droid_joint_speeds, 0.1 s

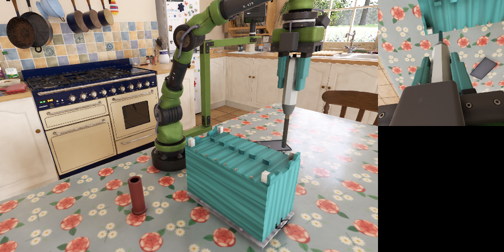R joints 2 24 24 53 -58 132 55, 431 93 374, 1 0 -100, -100 -9 -1, 32. Camera 718 -415 500, -75 53 -39, 59 80 -5

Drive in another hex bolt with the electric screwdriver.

[0.00, 0.00, 0.00, 0.00, 0.00, 0.00, 0.00, 0.99]
